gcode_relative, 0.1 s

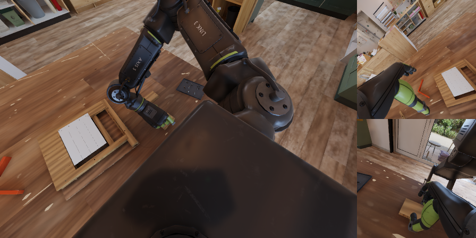R 274 -202 42, 1 -36 -93, -100 -3 0, 32, tips 15 14 109, 16 79 109, 6 44 74, -10 40 66, -21 39 59. L 419 219 436, 0 0 -100, -100 0 0, 96, tips 15 12 123, 21 -106 124, 4 -106 125, -13 -107 122, -28 -104 102. Base. Head -49 63. Camera 64 -47 524, 30 -34 -89, -75 -66 0

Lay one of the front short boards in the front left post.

T1 G91 G1 X0.0 Y-0.1 Z-5.3 A0.0 B0.0 C0.0 S32.3
